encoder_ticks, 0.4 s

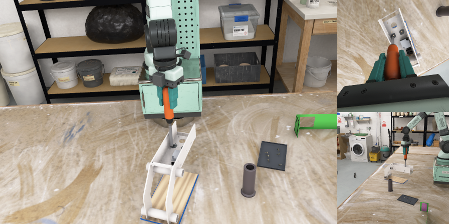R joints -8 14 -2 120 0 45 39, 383 12 1064, 1 -1 -100, 54 84 0, 29. Camera 1247 88 1579, -84 -8 -54, -4 100 -8
1954,2208,2027,3415,2046,2565,2496,29

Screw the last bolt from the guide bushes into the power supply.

1960,2206,2027,3420,2052,2561,2486,0
